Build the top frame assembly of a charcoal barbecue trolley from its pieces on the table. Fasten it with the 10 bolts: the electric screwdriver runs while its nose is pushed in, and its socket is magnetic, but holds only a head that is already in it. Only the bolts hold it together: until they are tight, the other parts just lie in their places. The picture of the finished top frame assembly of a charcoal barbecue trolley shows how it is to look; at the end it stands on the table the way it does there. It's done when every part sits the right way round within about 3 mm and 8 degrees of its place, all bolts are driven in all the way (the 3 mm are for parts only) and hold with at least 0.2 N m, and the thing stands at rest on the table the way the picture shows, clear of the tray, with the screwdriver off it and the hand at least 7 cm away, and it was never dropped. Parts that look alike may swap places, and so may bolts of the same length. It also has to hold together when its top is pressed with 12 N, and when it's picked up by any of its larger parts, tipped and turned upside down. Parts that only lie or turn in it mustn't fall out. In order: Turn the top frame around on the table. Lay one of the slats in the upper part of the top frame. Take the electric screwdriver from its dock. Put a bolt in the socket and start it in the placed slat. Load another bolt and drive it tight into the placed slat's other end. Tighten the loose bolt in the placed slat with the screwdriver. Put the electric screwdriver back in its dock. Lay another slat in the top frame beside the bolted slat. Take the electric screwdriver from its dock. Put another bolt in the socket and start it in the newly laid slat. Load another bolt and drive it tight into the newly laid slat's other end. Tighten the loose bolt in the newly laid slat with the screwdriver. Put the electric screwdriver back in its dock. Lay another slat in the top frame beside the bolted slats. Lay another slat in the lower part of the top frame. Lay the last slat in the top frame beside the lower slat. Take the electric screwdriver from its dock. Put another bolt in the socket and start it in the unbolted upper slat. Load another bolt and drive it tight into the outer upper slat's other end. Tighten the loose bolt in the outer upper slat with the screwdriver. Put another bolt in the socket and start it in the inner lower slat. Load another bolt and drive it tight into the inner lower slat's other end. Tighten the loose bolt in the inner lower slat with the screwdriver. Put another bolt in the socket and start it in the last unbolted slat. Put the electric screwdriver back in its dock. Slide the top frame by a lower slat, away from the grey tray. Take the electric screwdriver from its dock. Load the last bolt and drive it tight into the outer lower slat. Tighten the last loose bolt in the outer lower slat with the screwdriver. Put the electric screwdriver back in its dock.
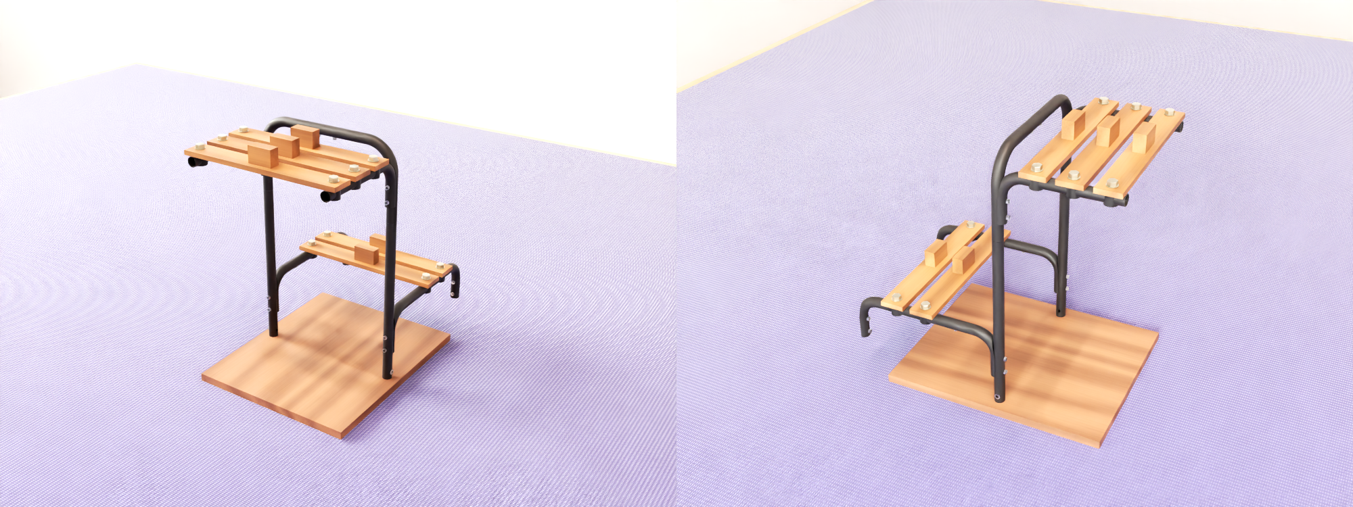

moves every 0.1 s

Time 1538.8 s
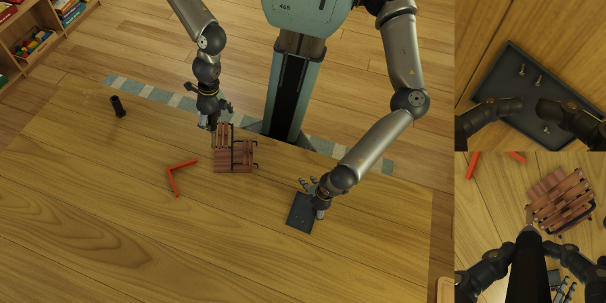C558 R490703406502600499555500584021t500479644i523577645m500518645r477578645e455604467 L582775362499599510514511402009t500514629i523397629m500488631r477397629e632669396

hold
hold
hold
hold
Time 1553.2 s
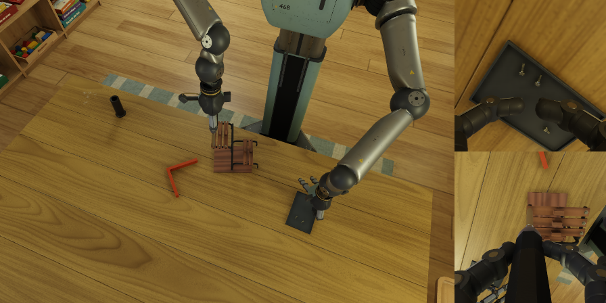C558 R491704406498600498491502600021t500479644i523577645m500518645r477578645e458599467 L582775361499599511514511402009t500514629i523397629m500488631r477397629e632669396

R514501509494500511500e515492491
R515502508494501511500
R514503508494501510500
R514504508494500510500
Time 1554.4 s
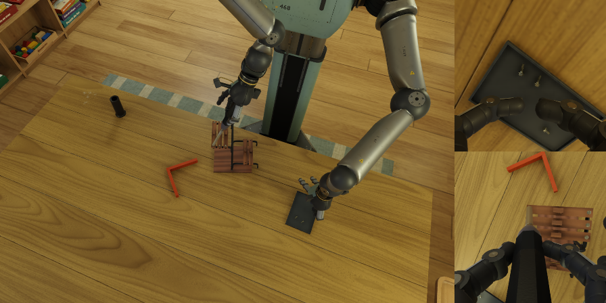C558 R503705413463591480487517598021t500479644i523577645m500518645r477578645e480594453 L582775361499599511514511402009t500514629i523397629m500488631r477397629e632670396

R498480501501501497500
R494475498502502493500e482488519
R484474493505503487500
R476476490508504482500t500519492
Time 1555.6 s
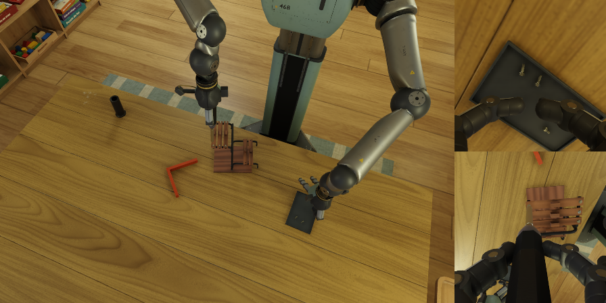C558 R489697406503600500502500600021t500479644i523577645m500518645r477578645e457597469 L582775362499599510514511402009t500514629i523397629m500488631r477397629e632669396

hold
R500499501
hold
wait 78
R500498502500502500500
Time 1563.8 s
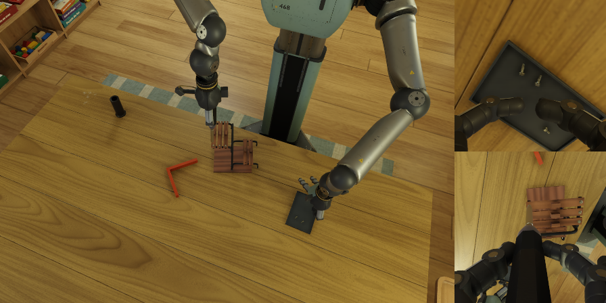C558 R489697406503600500502500600021t500479644i523577645m500518645r477578645e457597469 L582775361499599511514511402009t500514629i523397629m500488631r477397629e632669396

R500498502500507500500
R501499502499513500500
R501499502499519499500
R500499502499523499500
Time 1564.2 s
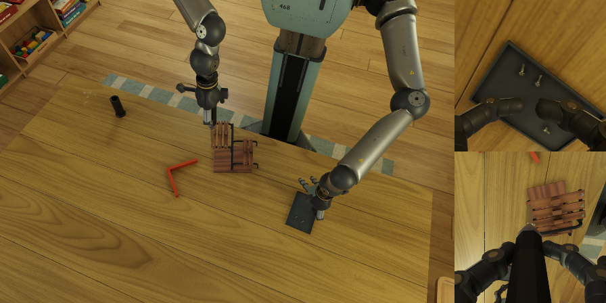C558 R489697406503600499520500598021t500479644i523577645m500518645r477578645e455599470 L582775361499599511514511402009t500514629i523397629m500488631r477397629e632669396

R500499502500524499500e497504500
R501499502500521499500
R501499501499518499500
R500499501499512499500
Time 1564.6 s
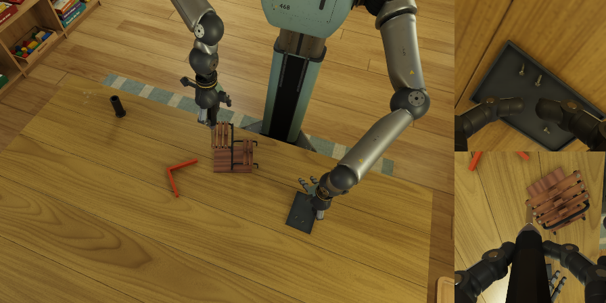C558 R489697406504600497550500587021t500479644i523577645m500518645r477578645e453601471 L582775361499599511514511402009t500514629i523397629m500488631r477397629e632669396

R500499501500505499500
R500499501500502500500
R501499501
R501499501
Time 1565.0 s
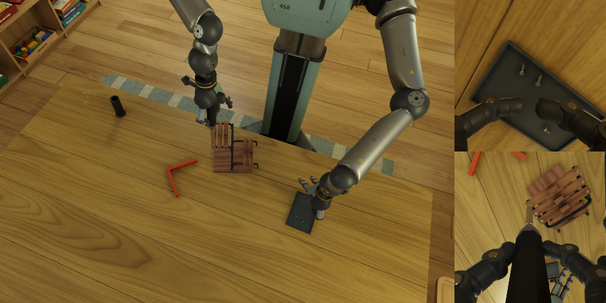C558 R489697406504600497555500584021t500479644i523577645m500518645r477578645e453601471 L582775362499599511514511402009t500514629i523397629m500488631r477397629e632669396

hold
hold
hold
hold
hold
hold
hold
hold
hold
hold
hold
hold
hold
hold
hold
hold
hold
hold
hold
hold
hold
hold
hold
hold
hold
hold
Rt500519493
hold
hold
hold
hold
hold
hold
hold
hold
hold
hold
hold
hold
hold
hold
Rt500520492
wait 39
R500502501
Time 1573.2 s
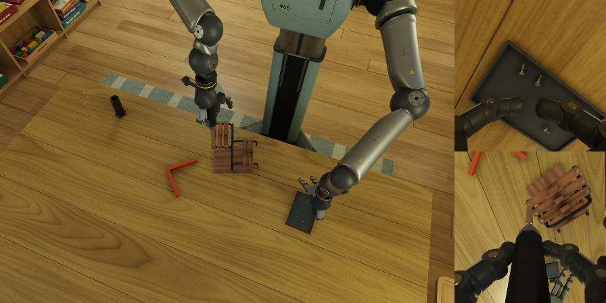C558 R489698406504600497554500584021t500478644i523577645m500517645r477578645e453601471 L582775361499599511514511402009t500514629i523397629m500488631r477397629e632669396

R500506502
R501508502
R501508502
R500505501
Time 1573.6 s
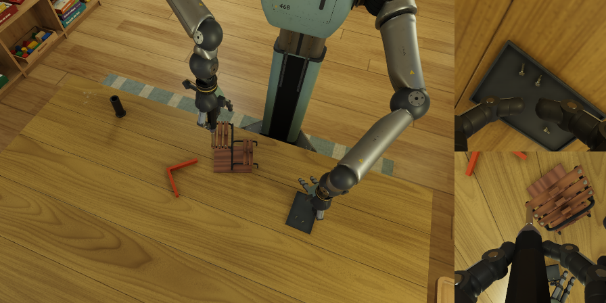C558 R490702406505600497554500584021t500478644i523577645m500517645r477578645e453603470 L582775361499599511514511402009t500514629i523397629m500488631r477397629e632669396

R500503502
R500501502
R500501501
R500501501
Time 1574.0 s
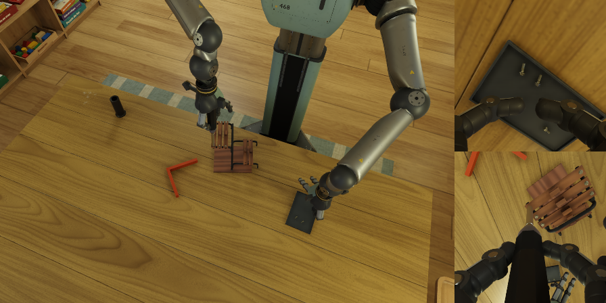C558 R489703406504600497554500584021t500478644i523577645m500517645r477578645e453604470 L582775362499599510514511402009t500514629i523397629m500488631r477397629e632669396

hold
R500501501m500470485
hold
hold
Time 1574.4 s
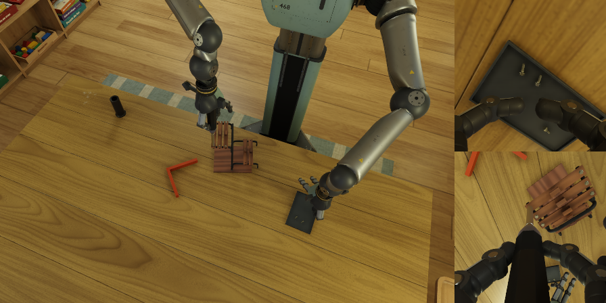C558 R489703406504600497554500584021t500479644i523577645m500517645r477578645e453604470 L582775362499599510514511402009t500514629i523397629m500488631r477397629e632669396

hold
hold
hold
hold
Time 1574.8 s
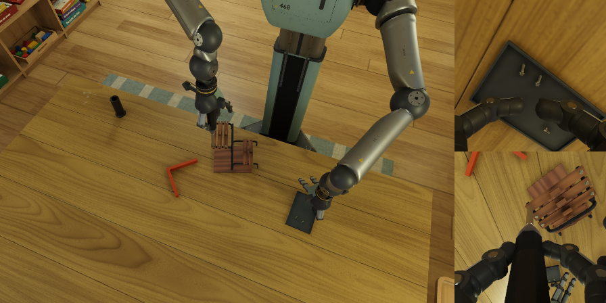C558 R489703406504600497554500584021t500478644i523577645m500517645r477578645e453604470 L582775362499599510514511402009t500514629i523397629m500488631r477397629e632669396

hold
hold
hold
hold
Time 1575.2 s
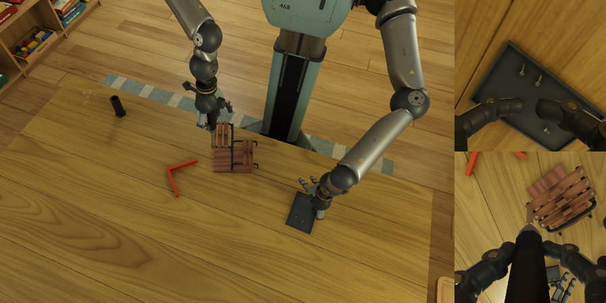C558 R489703406504600497554500584021t500478644i523577645m500517645r477578645e453604470 L582775362499599510514511402009t500514629i523397629m500488631r477397629e632669396

hold
hold
hold
hold
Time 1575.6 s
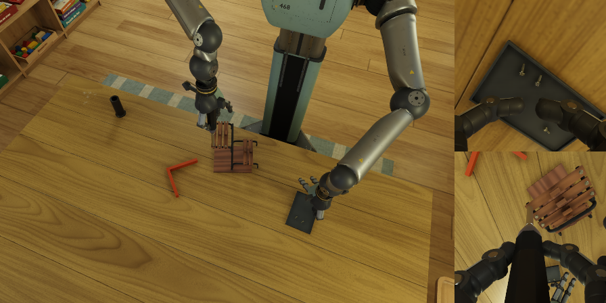C558 R489703406504600497554500584021t500478644i523577645m500517645r477578645e453604470 L582775362499599510514511402009t500514629i523397629m500488631r477397629e632669396

hold
hold
hold
hold
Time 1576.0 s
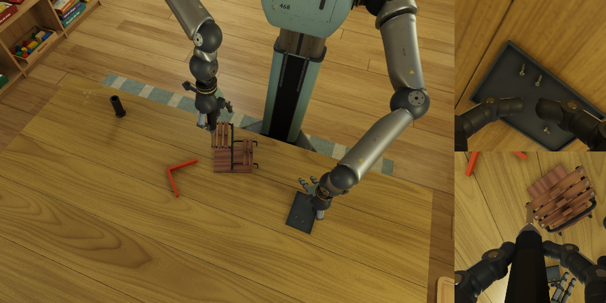C558 R489703406504600497554500584021t500478644i523577645m500517645r477578645e453604470 L582775362499599510514511402009t500514629i523397629m500488631r477397629e632669396

hold
hold
hold
hold
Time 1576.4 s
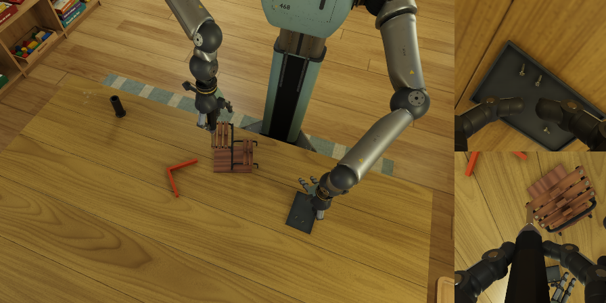C558 R489703406504600497554500584021t500478644i523577645m500517645r477578645e453604470 L582775362499599510514511402009t500514629i523397629m500488631r477397629e632669396

hold
hold
hold
hold
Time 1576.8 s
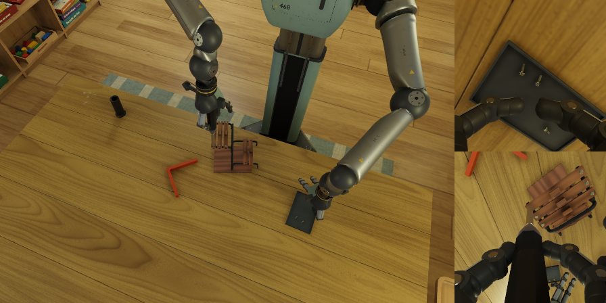C558 R489703406504600497554500584021t500478644i523577645m500517645r477578645e453604470 L582775362499599510514511402009t500514629i523397629m500488631r477397629e632669396

hold
hold
hold
hold
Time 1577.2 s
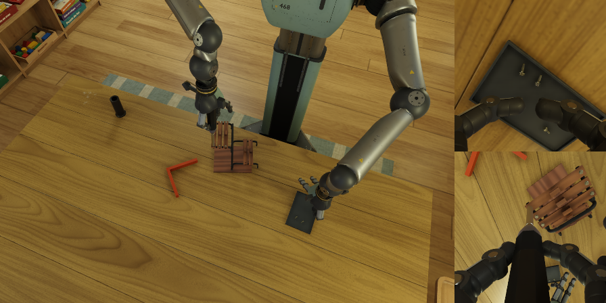C558 R489703406504600497554500584021t500478644i523577645m500517645r477578645e453604470 L582775362499599510514511402009t500514629i523397629m500488631r477397629e632669396

hold
R500501502500498500500
R500500501500492500500
R499500500500486500500
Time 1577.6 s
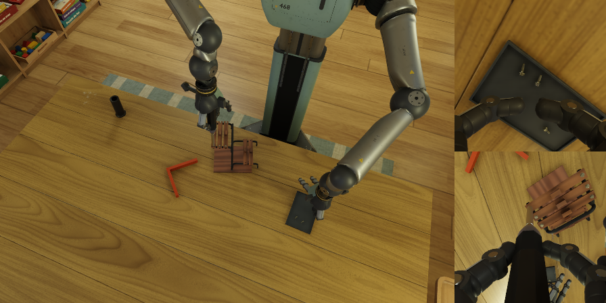C558 R489703405505600497548500588021t500478644i523577645m500517645r477578645e453604469 L582775362499599510514511402009t500514629i523397629m500488631r477397629e632669396

R500500500500483500500e505496497
R500500501500482500500
R500500502500482500500
R500500501500482500500
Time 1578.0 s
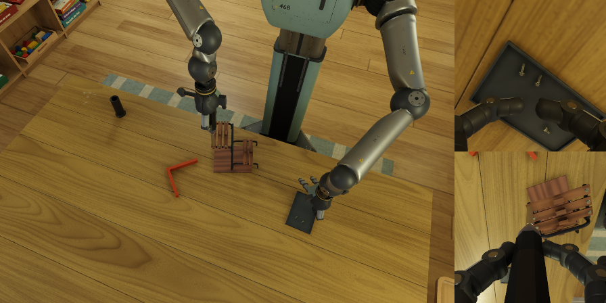C558 R489703405505600499523500597021t500478644i523577645m500517645r477578645e454602469 L582775362499599510514511402009t500514629i523397629m500488631r477397629e632669396

R500500501500482500500
R501500501500482500500
R500500502500482500500
R500500502500484500500
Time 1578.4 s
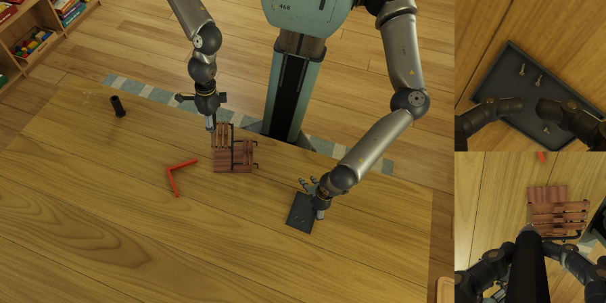C558 R489703405505600500496500600021t500478644i523577645m500517645r477578645e456601468 L582775361499599510514511402009t500514629i523397629m500488631r477397629e632669396

R500500501500491500500
hold
hold
hold
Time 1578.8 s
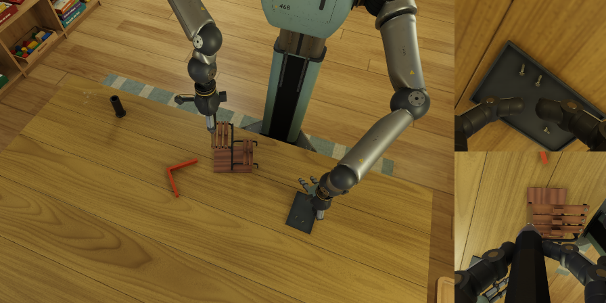C558 R489703405505600500491500600021t500478644i523577645m500517645r477578645e456601468 L582775362499599510514511402009t500514629i523397629m500488631r477397629e632669396

hold
hold
hold
hold
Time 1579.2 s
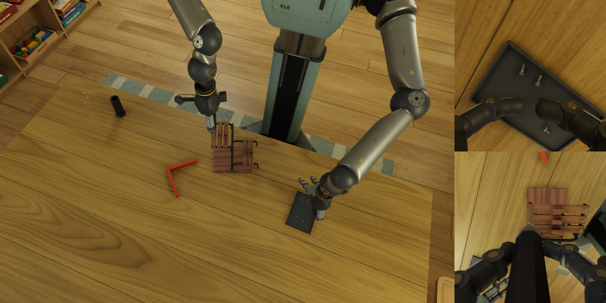C558 R489703405505600500491500600021t500478644i523577645m500517645r477578645e456601468 L582775362499599510514511402009t500514629i523397629m500488631r477397629e632669396

hold
hold
Rm500471485
hold
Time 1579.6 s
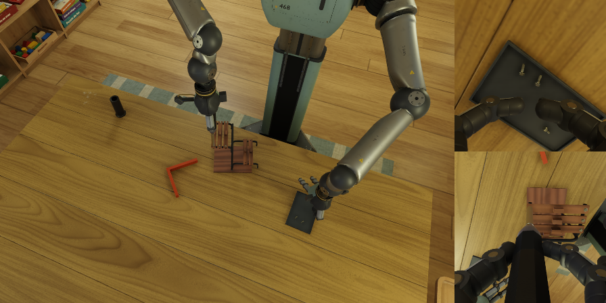C558 R489703405505600500491500600021t500478644i523577645m500517645r477578645e456601468 L582775362499599510514511402009t500514629i523397629m500488631r477397629e632669396

hold
hold
hold
hold
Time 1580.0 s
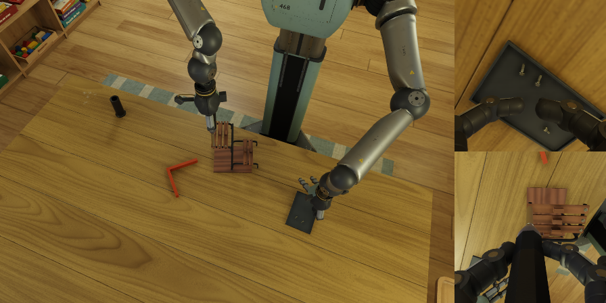C558 R489703405505600500491500600021t500478644i523577645m500517645r477578645e456601468 L582775362499599510514511402009t500514629i523397629m500488631r477397629e632669396

hold
hold
hold
hold
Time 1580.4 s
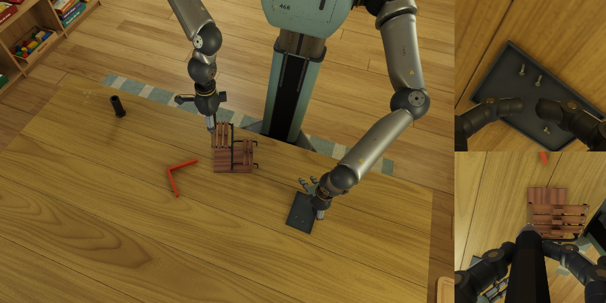C558 R489703405505600500491500600021t500478644i523577645m500517645r477578645e456601468 L582775362499599510514511402009t500514629i523397629m500488631r477397629e632669396

hold
hold
hold
hold
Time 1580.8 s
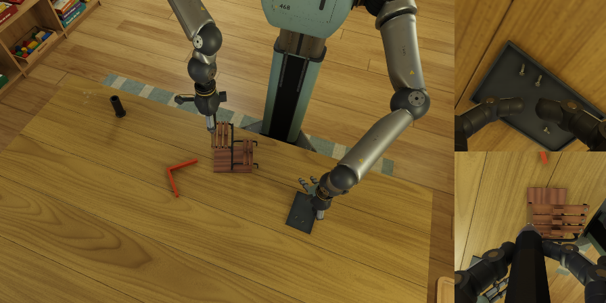C558 R489703405505600500491500600021t500478644i523577645m500517645r477578645e456601468 L582775362499599510514511402009t500514629i523397629m500488631r477397629e632669396

R500500502500504500500
R500500502500511500500e500502499
R500500502500516500500
R500500502500518500500
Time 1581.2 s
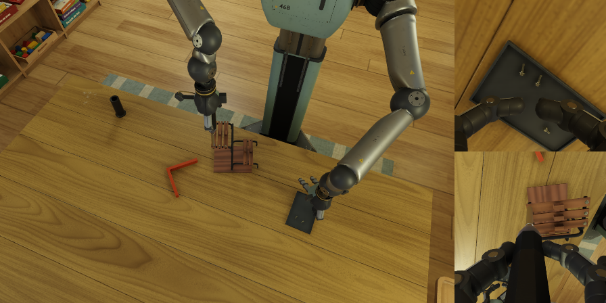C558 R489703405506600499509500600021t500478644i523577645m500517645r477578645e455601469 L582775362499599510514511402009t500514629i523397629m500488631r477397629e632670396

R501500502500518500500
R501500501500518500500
R501500501500518500500
R500500502500517500500
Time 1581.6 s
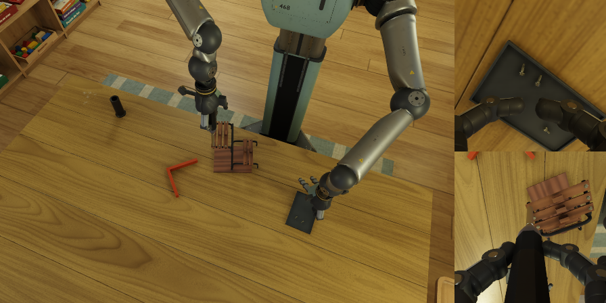C558 R489703405505600498535500594021t500478644i523577645m500517645r477578645e454603469 L582775362499599510514511402009t500514629i523397629m500488631r477397629e632670396

R500500502500517500500
R500499502500517500500e500502499
R501499501500513500500
R501499501
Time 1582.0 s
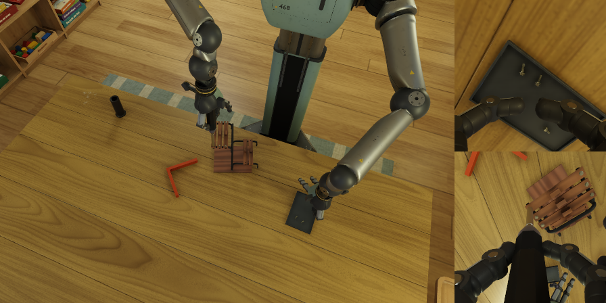C558 R489703406505600497554500584021t500478644i523577645m500517645r477578645e453604470 L582775362499599511514511402009t500514629i523397629m500488631r477397629e632670396

hold
hold
hold
hold
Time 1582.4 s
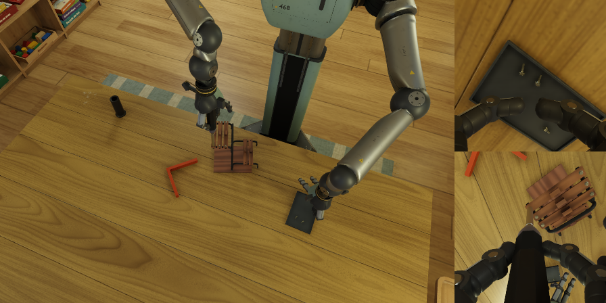C558 R489703406505600497554500584021t500478644i523577645m500517645r477578645e453604470 L582775362499599510514511402009t500514629i523397629m500488631r477397629e632670396

hold
hold
hold
hold
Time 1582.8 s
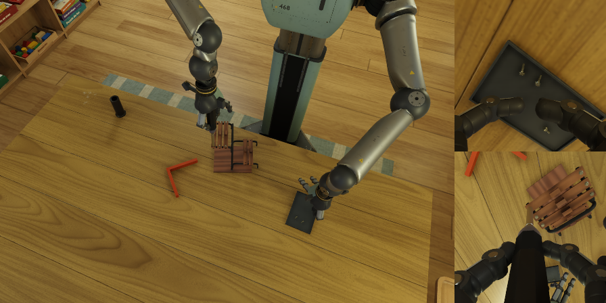C558 R489703406505600497554500584021t500478644i523577645m500517645r477578645e453604470 L582775362499599510514511402009t500514629i523397629m500488631r477397629e632670396

hold
hold
hold
hold
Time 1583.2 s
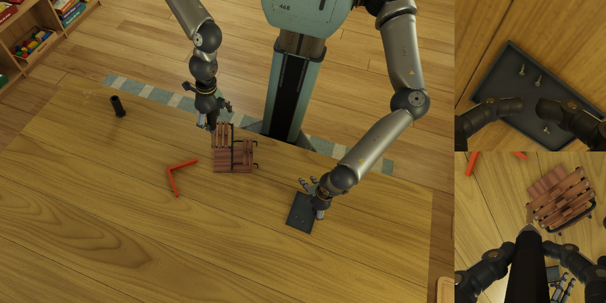C558 R489703406505600497554500584021t500478644i523577645m500517645r477578645e453604470 L582775362499599510514511402009t500514629i523397629m500488631r477397629e632670396

hold
hold
hold
hold
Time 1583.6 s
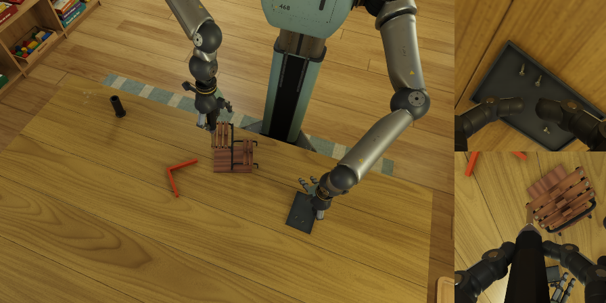C558 R489703406505600497554500584021t500478644i523577645m500517645r477578645e453604470 L582775362499599510514511402009t500514629i523397629m500488631r477397629e632670396

hold
hold
hold
hold
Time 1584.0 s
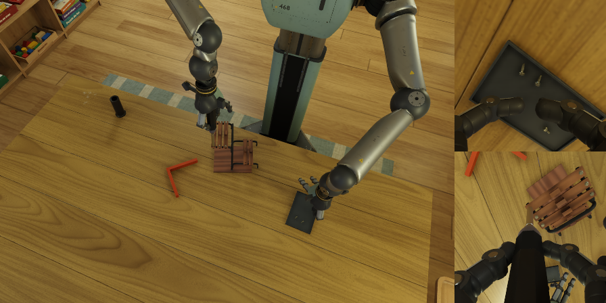C558 R489703406505600497554500584021t500478644i523577645m500517645r477578645e453604470 L582775362499599510514511402009t500514629i523397629m500488631r477397629e632670396

hold
hold
hold
R500499501500497500500
